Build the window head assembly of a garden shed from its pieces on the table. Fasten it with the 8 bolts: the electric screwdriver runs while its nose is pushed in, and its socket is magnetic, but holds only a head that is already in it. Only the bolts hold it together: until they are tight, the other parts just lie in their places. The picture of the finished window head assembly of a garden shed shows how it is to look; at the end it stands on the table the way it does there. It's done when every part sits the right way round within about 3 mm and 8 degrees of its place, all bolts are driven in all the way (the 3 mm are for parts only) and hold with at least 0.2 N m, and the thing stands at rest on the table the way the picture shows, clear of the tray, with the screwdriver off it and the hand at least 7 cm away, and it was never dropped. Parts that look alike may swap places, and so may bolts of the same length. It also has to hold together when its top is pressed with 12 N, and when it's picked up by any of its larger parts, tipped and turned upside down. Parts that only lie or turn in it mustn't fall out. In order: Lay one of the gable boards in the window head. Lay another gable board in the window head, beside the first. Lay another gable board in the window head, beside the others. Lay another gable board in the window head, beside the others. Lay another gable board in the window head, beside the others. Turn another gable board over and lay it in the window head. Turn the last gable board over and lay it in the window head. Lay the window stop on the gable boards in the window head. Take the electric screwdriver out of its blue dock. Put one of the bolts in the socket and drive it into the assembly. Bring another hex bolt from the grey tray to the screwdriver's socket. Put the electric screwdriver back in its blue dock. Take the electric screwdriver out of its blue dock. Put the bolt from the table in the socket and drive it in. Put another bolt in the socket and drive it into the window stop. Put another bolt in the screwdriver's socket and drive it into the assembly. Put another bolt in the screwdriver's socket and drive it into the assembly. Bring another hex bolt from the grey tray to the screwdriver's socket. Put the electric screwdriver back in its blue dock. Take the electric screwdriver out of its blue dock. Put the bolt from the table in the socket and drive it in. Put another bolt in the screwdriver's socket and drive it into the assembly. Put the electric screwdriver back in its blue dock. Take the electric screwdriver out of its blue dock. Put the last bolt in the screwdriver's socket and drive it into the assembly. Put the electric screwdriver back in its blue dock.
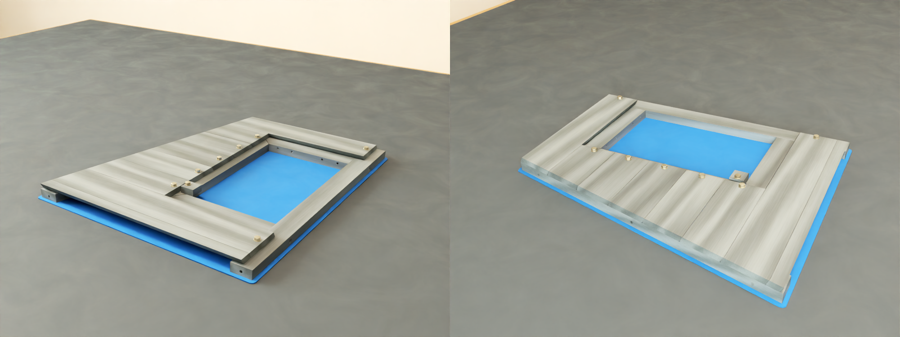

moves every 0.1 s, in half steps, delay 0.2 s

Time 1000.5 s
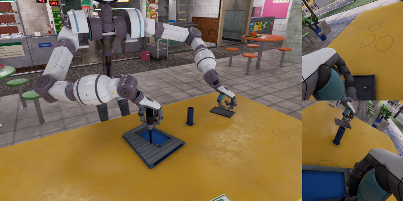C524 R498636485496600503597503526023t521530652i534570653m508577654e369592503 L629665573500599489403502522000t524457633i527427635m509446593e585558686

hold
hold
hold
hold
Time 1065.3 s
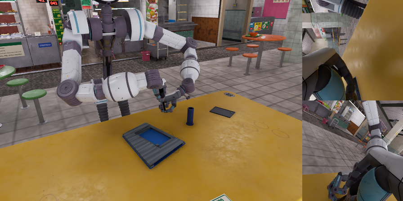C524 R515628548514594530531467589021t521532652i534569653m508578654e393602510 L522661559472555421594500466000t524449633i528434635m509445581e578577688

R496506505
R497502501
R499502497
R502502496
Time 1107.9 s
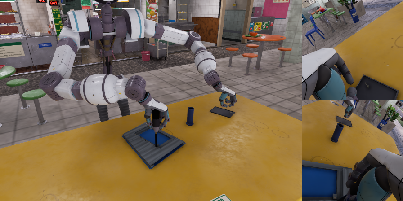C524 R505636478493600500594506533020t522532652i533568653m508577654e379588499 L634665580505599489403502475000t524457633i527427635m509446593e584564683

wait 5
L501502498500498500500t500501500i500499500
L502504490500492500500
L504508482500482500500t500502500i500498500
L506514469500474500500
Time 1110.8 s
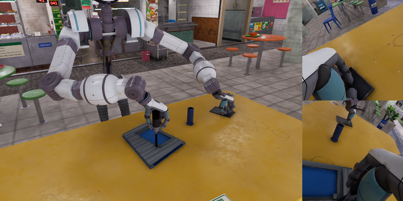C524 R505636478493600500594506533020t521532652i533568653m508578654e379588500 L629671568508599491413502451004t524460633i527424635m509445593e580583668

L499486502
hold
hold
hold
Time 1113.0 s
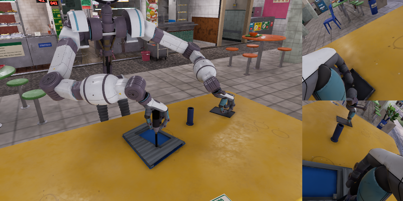C524 R505636478493600500594506533020t521532652i533568653m508578654e379588500 L629669568508599491413502451004t524460633i527424635m509445593e581582669

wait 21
Rt501529491 Lt500499500
L500500500500502500500
L502498501500506500500t500496499i500503499m500500499
L504498502500514500500t501492497i501507497m500501496
L505498503500522500500t501488495i502511495e509474518
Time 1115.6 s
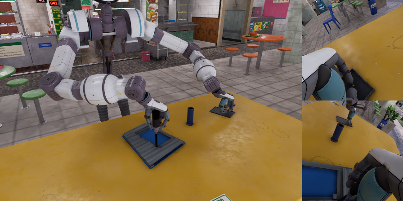C524 R505636478493600500594506533020t521532652i533568653m508578654e379588500 L629668568507599490411502454001t524457633i527425635m509445592e581582669

L508498502499528502500t501491496m500500496
L509496500499532502500t499505502i499496503m500500503
L510494502499536502500m500500503
L509496504499536502500m500500503
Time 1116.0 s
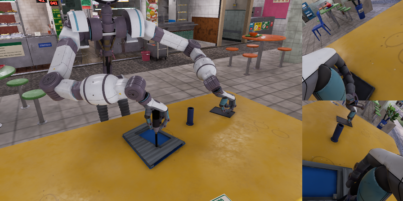C524 R505636478493600500594506533020t521532652i533568653m508578654e379588499 L630668568504599490403502475000t525452631i528430633m509446590e582576674

L510494502497536501500m500499502
L510494502497536501500
L510496502497536501500
L510496502497534501500
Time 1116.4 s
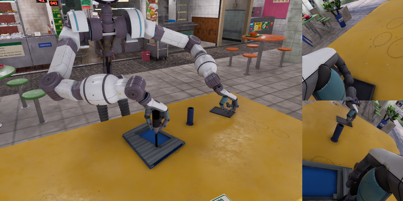C524 R505636478493600500594506533020t521532652i533568653m508578654e379588499 L632667569501599489400501498000t524457633i527427635m509446593e584569680

L509494504497534501500
L507494503497536501500
L508496502498536499500
L508496502498536499500
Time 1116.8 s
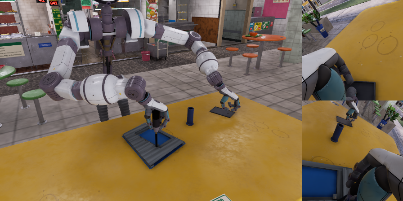C524 R505636478493600500594506533020t521532652i533568653m508578654e379588499 L634667569498599489403500525000t524457633i527427635m509445593e585563684

L508496502499536502500
L505496503499534502500
L505496503497534501500
L507496503497536501500
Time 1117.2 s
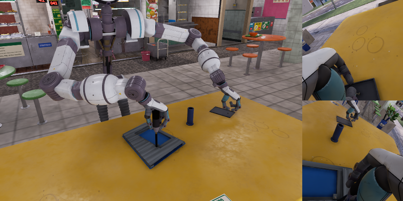C524 R505636478493600500594506533020t521532652i533568653m508578654e379588499 L635666570495599490413500549000t524457633i527427635m509445593e585558686

L507498503497536501500
L505498503498536499500
L506496505500534500500
L507496503499534502500
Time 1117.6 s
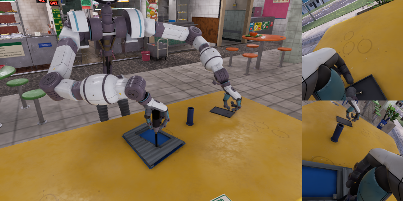C524 R505636478493600500594506533020t521532652i533568653m508578654e379588499 L636666570492599492430501571000t524457633i527427635m509445593e586555686

L507498503499532502500
L507498503498532499500
L506498501498532499500
L504498500500528500500e501510489
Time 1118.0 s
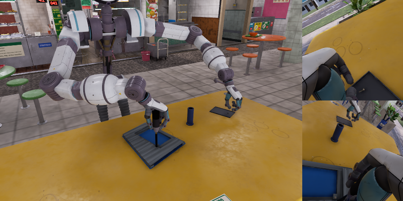C524 R505636478493600500594506533020t521532652i533568653m508578654e379588499 L638665571490599494452501588000t524457633i527427635m509445593e586554685

L502500501500524500500
L504496500500518500500
L502500501500510500500
hold
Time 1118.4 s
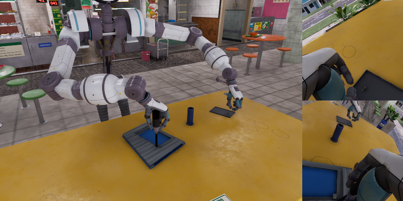C524 R505636478493600500594506533020t521532652i533568653m508578654e379588500 L638665571489599495466501594000t524457633i527427635m509445593e586557684

hold
hold
hold
hold
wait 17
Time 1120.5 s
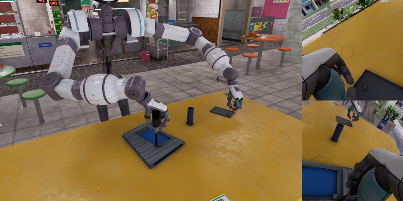C524 R505636478493600500594506533020t521532652i533568653m508578654e379588500 L638665571489599495467501594000t524457633i527427635m509445593e586557683

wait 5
Rt502529491
hold
hold
hold
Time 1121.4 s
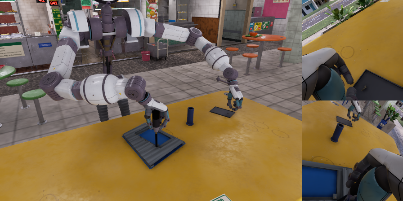C524 R505636478493600500594506533020t521532652i533568653m508578654e379588500 L638665571489599495467501594000t524457633i527427635m509445593e586557683

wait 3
L499500502500502500500
L497500501500506500500
Rt501529491 L496500498500512500500
L497500496500520500500
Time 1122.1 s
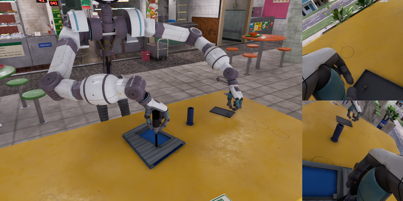C524 R505636478493600500594506533020t521532652i533568653m508578654e379588500 L638665571489599496470501595000t524457633i527427635m509445593e586558683

L498498495500526500500
L495498491500532500500
L495496491500534500500
L494494488501536503500
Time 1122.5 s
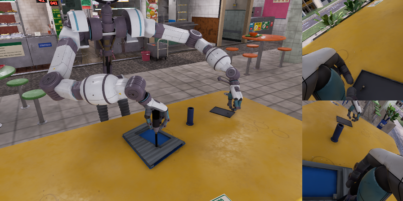C524 R505636478493600500594506533020t521532652i533568653m508578654e379588500 L637665570489599498491501600000t524457633i527427635m509445593e586562681

L496494489501536503500
L496496489500536500500
L496496489500536500500
L497494488502536501500e503518451
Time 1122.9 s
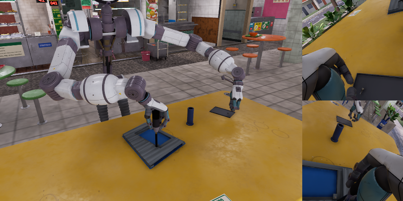C524 R505636478493600500594506533020t521532652i533568653m508578654e379588500 L636664568488599500515502599000t524457633i527427635m509445593e585569674

L496496489502536501500
L496494489502536501500
L496494489502536501500
L495496491501536498500
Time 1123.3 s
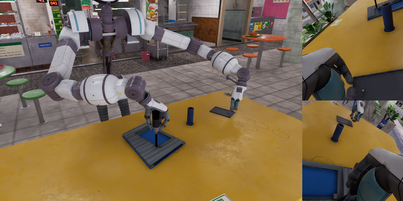C524 R505636478493600500594506533020t521532652i533568653m508578654e379588499 L635663566488599504541502591000t524457633i527427635m509445593e586573663

L495498491501536498500
L497496492502536501500
L495498491502536501500
L494500493503536499500
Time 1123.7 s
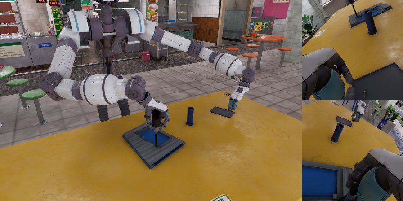C524 R505636478493600500594506533020t521532652i533568653m508578654e379588499 L635662564490599506565502576000t524457633i527427635m509445593e585576651

L495500496503536499500
L495500496503536499500
L495500496503536499500
L495500497503538499500
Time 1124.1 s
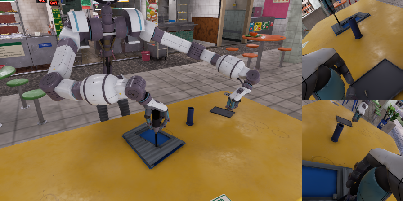C524 R505636478493600500594506533020t521532652i533568653m508578654e379588499 L634662563492599509585502553000t524457633i527427635m509445593e584577639

L496500498503538499500
L494502499503536499500e493490444
L494502499503536499500
L495502502503536499500
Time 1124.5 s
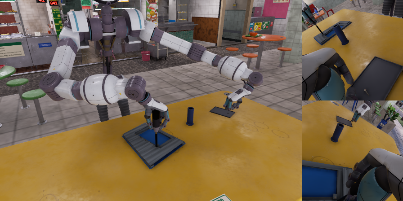C524 R505636478493600500594506533020t521532652i533568653m508578654e379588499 L633662563495599510595502531000t524457633i527427635m509445593e583576628

L493506501503536499500
L495504502503536499500
L495502502503536499500
L495504502503536499500
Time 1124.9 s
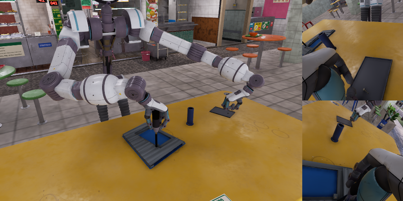C524 R505636478493600500594506533020t521532652i533568653m508578654e379588500 L632662563498599512600502504000t524457633i527427635m509445593e581575620

L493504501503536499500
L492506503501536498500
L491506505501536498500
L491504505502536501500
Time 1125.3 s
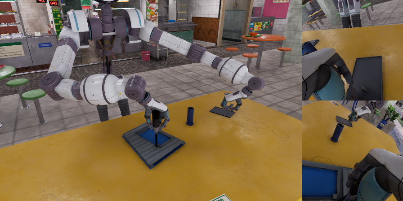C524 R505636478493600500594506533020t521532652i533568653m508578654e379588500 L630663563501599512597502477000t524457633i527427635m509445593e580576617

L491504500502536501500
L492502498500536500500e506492505
L494502499500536500500
L495500502500532500500
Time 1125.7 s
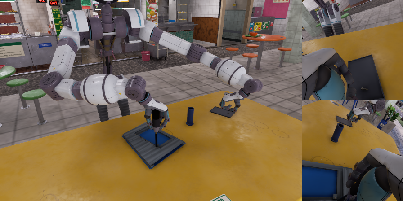C524 R505636478493600500594506533020t521532652i533568653m508578654e379588500 L629664564504599512587502451000t524457633i527427635m509445593e581575618

Rm500481491 L496500500500524500500
L496500498500516500500
L496500498500510500500
L498500499
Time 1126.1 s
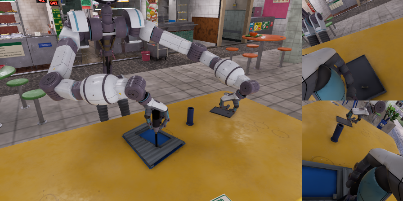C524 R505636478493600500594506533020t521532652i533568653m509578654e379588499 L628665564506599511576502435000t524457633i527427635m509445593e581575619

hold
hold
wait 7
Rt502529491
hold
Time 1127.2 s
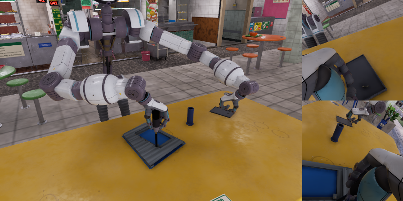C524 R505636478493600500594506533020t521532652i533568653m510578654e379588499 L628665563507599510575502434000t524457633i527427635m509445593e581574620

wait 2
L503502504
L506506510
L511514519501498498500
L517522526501496498500
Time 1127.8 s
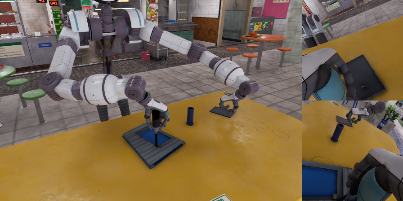C524 R505636478493600500594506533020t521532652i533568653m510578654e379588499 L628665564507599510575502434000t524457633i527427635m509445593e581575620

L516524523500496500500
L509520513
L505512504500498500500
hold
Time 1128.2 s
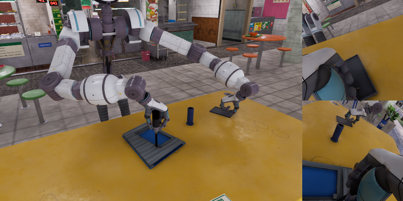C524 R505636478493600500594506533020t521532652i533568653m510578654e379588499 L631670569506599511576502436000t524457633i527427635m509445593e581576619

L500500500
hold
hold
hold
L500504500
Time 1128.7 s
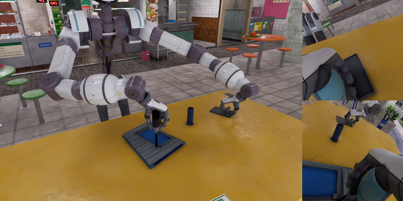C524 R505636478493600500594506533020t521532652i533567653m510578654e379588499 L632671569507599511577502436000t524457633i527427635m509445593e580577619

Rt503529491 L500508500
L500512500
L500512500
L498510499
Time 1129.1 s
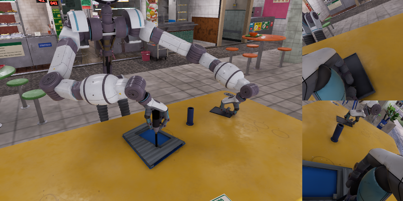C524 R505636478493600500594506533020t522532652i533568653m510578654e379588499 L632672569506599511577502436000t524457633i527427635m509445593e579578618

Lt500501501
hold
L499506502t500501502
hold
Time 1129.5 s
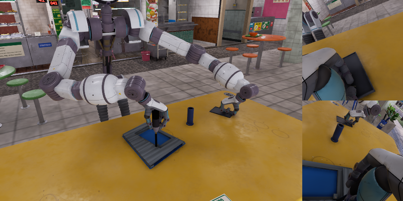C524 R505636478494600500594506533020t522532652i533568653m510578654e379588499 L632672569507599511577501436000t524456632i527427635m509445593e579578618

L500504500
hold
Lt500499500i500502499m500500499
Lt500497499i501504499m500501496
